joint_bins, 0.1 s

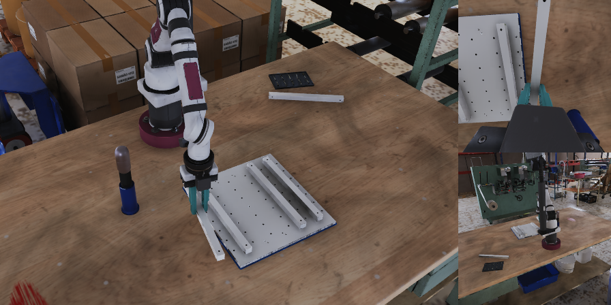R joints 17 38 101 -13 48 -16, 398 -125 78, 0 -1 -100, -23 -97 1, 17. Camera 1101 -553 968, -61 45 -65, 57 82 3

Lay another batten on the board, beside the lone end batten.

117 126 134 129 123 134 0
